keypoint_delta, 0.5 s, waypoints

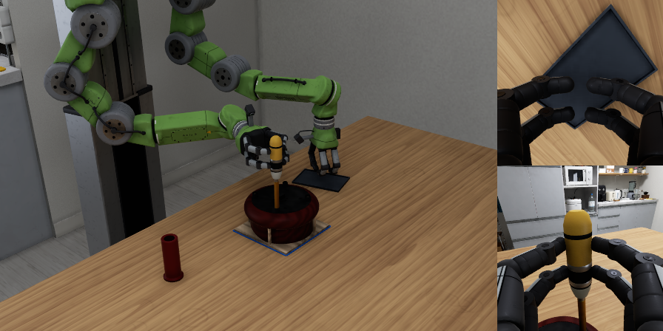R 35 642 1380, 43 0 -90, -90 1 -43, 22, tips 19 -20 145, 18 18 144, -18 19 145, -18 -20 145. L 187 850 1698, 0 100 0, -28 0 96, 11, tips 18 13 131, 18 -14 130, -18 -13 131, -18 13 131. Base. Camera 883, -2 43 90, 100 4 0

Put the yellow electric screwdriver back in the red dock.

R500488499485502493513502506t500528486i500464479m500463479r500538479 L501500500498500504500500496t500499500i500500500m500501500r500499500 B500500501
